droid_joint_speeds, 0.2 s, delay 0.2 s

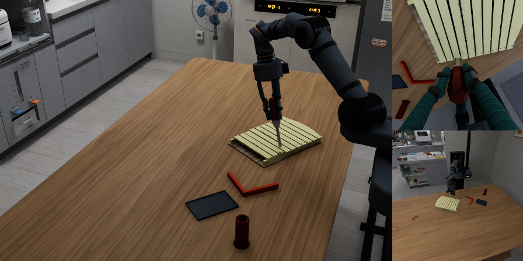R joints 7 27 43 71 -32 101 118, 513 -226 168, -26 16 -95, -8 -99 -14, 32. Torso joints 710. Base. Camera 192 1249 945, 34 -80 -49, -92 -39 -2

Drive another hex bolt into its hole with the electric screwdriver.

[-0.35, 0.66, -0.51, 0.84, 0.39, -1.10, 0.12, 0.85, 0.000, 0.000, 0.000, 0.00]
